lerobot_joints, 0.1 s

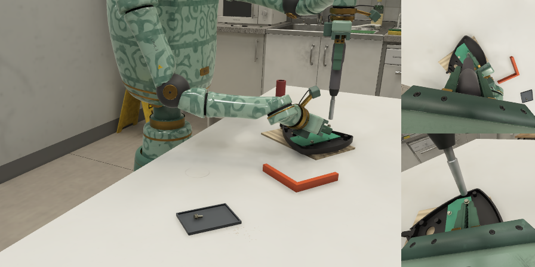R joints 25 2 -24 71 77 -51 129, 548 21 51, 45 78 -43, 87 -50 0, 4. L joints 80 5 -64 65 112 -131 113, 555 34 244, 0 -1 -100, 21 -98 1, 34. Torso joints 351. Base. Camera 777 -1150 455, -46 82 -34, 87 49 0
{"right_j1.pos": 25.0, "right_j2.pos": 2.2, "right_j3.pos": -23.8, "right_j4.pos": 70.9, "right_j5.pos": 76.9, "right_j6.pos": -50.8, "right_j7.pos": 129.1, "right_grip.pos": 3, "left_j1.pos": 80.0, "left_j2.pos": 5.4, "left_j3.pos": -64.1, "left_j4.pos": 65.4, "left_j5.pos": 112.2, "left_j6.pos": -130.7, "left_j7.pos": 113.0, "left_grip.pos": 31, "t1.pos": 350.9, "forward.pos": 0.0, "left.pos": 0.0, "turn_left.pos": 0.0}

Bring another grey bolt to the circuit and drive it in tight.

{"right_j1.pos": 25.7, "right_j2.pos": 1.2, "right_j3.pos": -23.9, "right_j4.pos": 68.8, "right_j5.pos": 76.4, "right_j6.pos": -49.7, "right_j7.pos": 128.3, "right_grip.pos": 0, "left_j1.pos": 80.1, "left_j2.pos": 5.5, "left_j3.pos": -64.1, "left_j4.pos": 65.5, "left_j5.pos": 112.4, "left_j6.pos": -130.8, "left_j7.pos": 113.1, "left_grip.pos": 22, "t1.pos": 351.0, "forward.pos": 0.0, "left.pos": 0.0, "turn_left.pos": 0.0}
